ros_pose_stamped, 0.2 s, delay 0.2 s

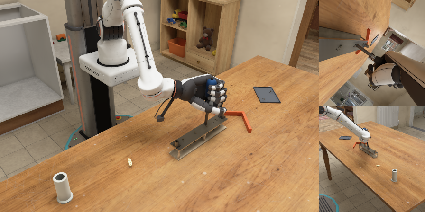R 797 -16 163, 94 31 -16, -34 93 -17, 0, tips 49 92 145, 29 59 90, 8 55 91, -14 51 85, -31 49 81. Base. Camera 1228 -779 717, -60 58 -55, 69 73 1
pose: {position: {x: 0.7971, y: -0.0161, z: 0.1632}, orientation: {x: -0.187, y: 0.737, z: 0.047, w: 0.648}}
gripper: {position: 0.0000}
thumb: {thumb_x: 0.0490, thumb_y: 0.0918, thumb_z: 0.1449}
index: {index_x: 0.0291, index_y: 0.0594, index_z: 0.0901}
middle: {middle_x: 0.0080, middle_y: 0.0553, middle_z: 0.0913}
ring: {ring_x: -0.0140, ring_y: 0.0508, ring_z: 0.0846}
little: {little_x: -0.0315, little_y: 0.0485, little_z: 0.0806}
base: {forward: 0.0000, left: 0.0000, turn_left: 0.000}

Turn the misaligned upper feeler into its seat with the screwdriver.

pose: {position: {x: 0.7893, y: 0.0074, z: 0.1633}, orientation: {x: -0.287, y: 0.703, z: 0.140, w: 0.635}}
thumb: {thumb_x: 0.0493, thumb_y: 0.0923, thumb_z: 0.1449}
index: {index_x: 0.0286, index_y: 0.0595, index_z: 0.0860}
middle: {middle_x: 0.0069, middle_y: 0.0664, middle_z: 0.0876}
ring: {ring_x: -0.0157, ring_y: 0.0610, ring_z: 0.0807}
little: {little_x: -0.0312, little_y: 0.0555, little_z: 0.0714}
